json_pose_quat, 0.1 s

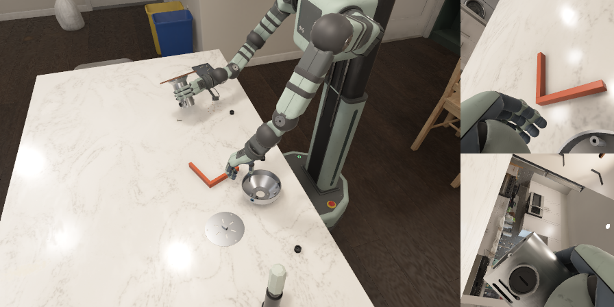R 601 -119 874, 92 -16 -35, 32 83 46, 37, tips 13 14 103, 17 65 104, 3 62 104, -10 64 102. L 490 338 853, -11 7 -99, -85 50 13, 34, tips 13 -16 104, 18 -62 105, 3 -63 105, -10 -63 102. Base. Camera 733 978 1613, -22 -68 -70, -95 31 -1
{"right": {"position": [0.601, -0.119, 0.874], "rotation": [0.564, 0.275, 0.773, 0.094], "gripper": 0.037, "thumb": [0.013, 0.014, 0.103], "index": [0.017, 0.065, 0.104], "middle": [0.003, 0.062, 0.104], "ring": [-0.010, 0.064, 0.102]}, "left": {"position": [0.490, 0.338, 0.853], "rotation": [0.033, 0.494, -0.867, -0.057], "gripper": 0.034, "thumb": [0.013, -0.016, 0.104], "index": [0.018, -0.062, 0.105], "middle": [0.003, -0.063, 0.105], "ring": [-0.010, -0.063, 0.102]}, "base": [0.000, 0.000, 0.000]}

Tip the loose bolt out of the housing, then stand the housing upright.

{"right": {"gripper": 0.022, "thumb": [0.014, 0.044, 0.095], "index": [0.017, 0.047, 0.101], "middle": [0.004, 0.052, 0.101], "ring": [-0.011, 0.058, 0.100]}, "left": {"middle": [0.003, -0.062, 0.105]}}
